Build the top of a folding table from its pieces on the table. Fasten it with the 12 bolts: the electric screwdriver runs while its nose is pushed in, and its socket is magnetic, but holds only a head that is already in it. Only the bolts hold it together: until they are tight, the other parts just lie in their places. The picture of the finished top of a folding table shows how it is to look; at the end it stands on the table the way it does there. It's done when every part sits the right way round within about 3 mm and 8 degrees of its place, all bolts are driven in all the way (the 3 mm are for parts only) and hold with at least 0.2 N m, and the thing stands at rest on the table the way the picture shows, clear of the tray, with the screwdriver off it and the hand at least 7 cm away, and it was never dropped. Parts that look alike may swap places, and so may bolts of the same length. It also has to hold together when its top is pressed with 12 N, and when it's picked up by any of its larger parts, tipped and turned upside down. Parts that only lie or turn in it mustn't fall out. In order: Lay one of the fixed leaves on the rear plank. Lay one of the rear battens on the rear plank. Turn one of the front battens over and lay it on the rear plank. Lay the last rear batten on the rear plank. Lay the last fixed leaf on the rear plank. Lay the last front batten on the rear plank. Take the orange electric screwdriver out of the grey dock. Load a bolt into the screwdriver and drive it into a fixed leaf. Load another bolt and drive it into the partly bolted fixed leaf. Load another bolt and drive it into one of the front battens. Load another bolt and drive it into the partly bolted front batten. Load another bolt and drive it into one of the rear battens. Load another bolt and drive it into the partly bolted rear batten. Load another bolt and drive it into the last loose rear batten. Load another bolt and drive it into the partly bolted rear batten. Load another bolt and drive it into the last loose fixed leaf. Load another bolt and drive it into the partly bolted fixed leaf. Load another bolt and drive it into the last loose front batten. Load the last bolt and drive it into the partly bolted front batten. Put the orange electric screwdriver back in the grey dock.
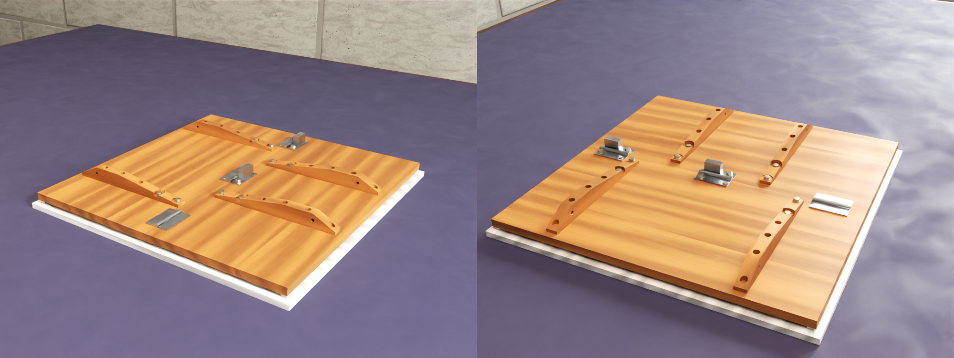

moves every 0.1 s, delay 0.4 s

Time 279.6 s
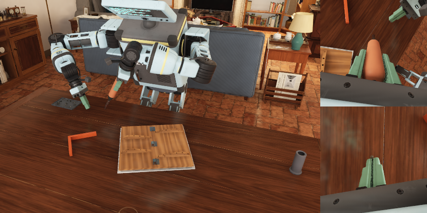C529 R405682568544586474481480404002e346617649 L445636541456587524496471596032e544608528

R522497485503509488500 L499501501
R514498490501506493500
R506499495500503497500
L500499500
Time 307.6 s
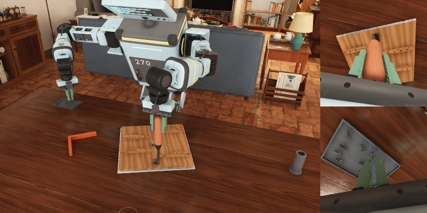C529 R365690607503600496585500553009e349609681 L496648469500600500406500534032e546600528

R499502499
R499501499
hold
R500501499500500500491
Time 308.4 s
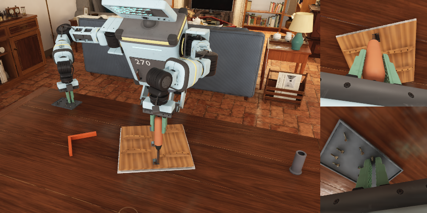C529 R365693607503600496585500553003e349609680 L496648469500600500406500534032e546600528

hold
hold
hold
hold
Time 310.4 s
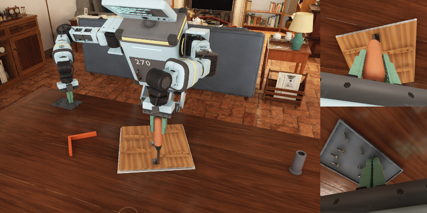C529 R365693607503600496585500553002e349609680 L496648469500600500406500534032e546600528

hold
L500506499
hold
L500507500
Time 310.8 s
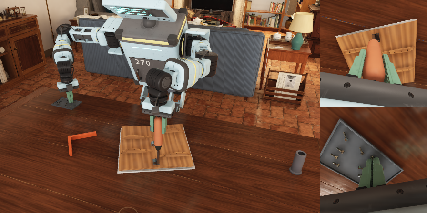C529 R365693607503600496585500553002e349609680 L496649470500600499406500534032e546600528

hold
hold
hold
hold
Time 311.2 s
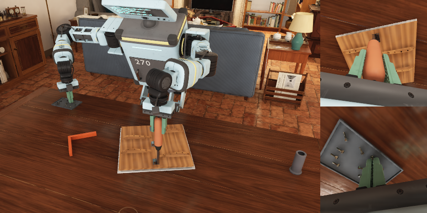C529 R365693607503600496585500553002e349609680 L496649470500600499406500533032e546601528

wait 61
R500499499 L500505499
R500496499 L500502499
R501492498500497500500 L500496500
R504488497500494499500 L500490501
R509487494498487498500 L498485505501502501500
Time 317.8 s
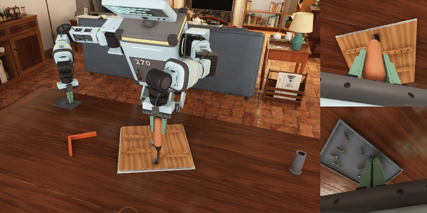C529 R365693607503600496585500553002e349609680 L496649470500600499406500534032e546601528

R515488490497478497500 L494480510501505502500
R520491487495470497500 L488484518501508503500
R525494484493464496500 L483489524502511505500
R527495482492461496500 L479491529503513506500
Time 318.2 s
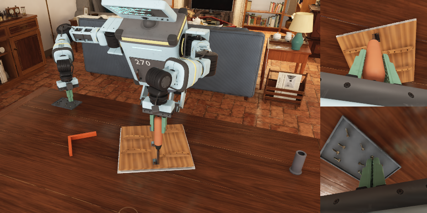C529 R367688605504600495581500559002e349609681 L496646470500600500406500534032e546599528

R526495482491461497500 L478492531503514506500
R525496483489462497500 L477493532502514507500
R524496483488461497500 L477494533502515508500
R523497484487462498500 L478494532502515507500
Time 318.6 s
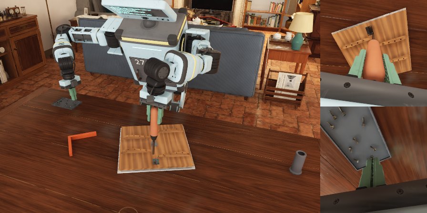C529 R376685599512599490544503590002e348610676 L490640478494600502412493547032e550597528

R522497484486463499500 L478494531501514507500
R522497483485462500500 L477494532501514508500
R521497483484463500500e498502485 L478494532501514508500
R522497482482463500500 L477495533500515508500
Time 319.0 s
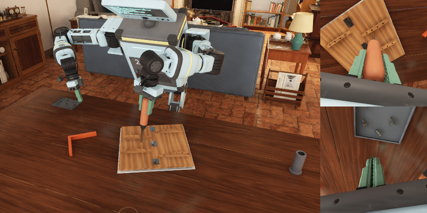C529 R387683591523596485487519597002e347612670 L480637493485598508426483565032e553599528

R521497481481464501500 L477495533500514508500
R521499481481465502500 L477495532500514509500
R520499480480465502500 L478496532499514509500
R520498479479466503500 L478496532498514509500
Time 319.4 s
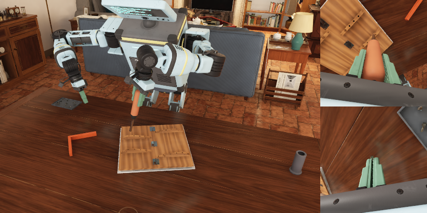C529 R396681585533592480443536574002e346614665 L472635505477596513442476577032e553600528

R520498479478467503500e501505481 L477496533499513509500e493503499
R520498479477467504500 L477496533499513509500
R520498478476467504500 L478497531498513508500
R521499477475468504500 L480500527498511507500
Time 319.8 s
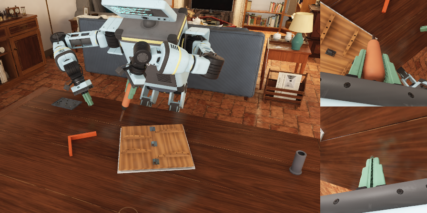C529 R405681577543586474415548520002e346617657 L462634520468593518464471588032e551603528

R521498476474470505500 L483504521499508506500
R519497477475472505500 L487508515499505505500
R518498479477475505500 L490510509
R514498484482482504500 L494509505
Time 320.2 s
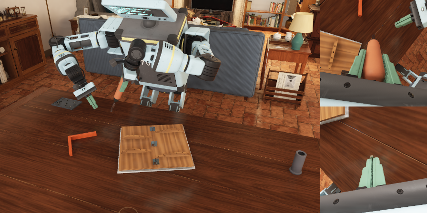C529 R414680567552579469417539460002e346620648 L452632534460589522486470594032e547605528

R508499490488489503500e502502490 L496506502
R504499495494494501500
R502499498
R500499500
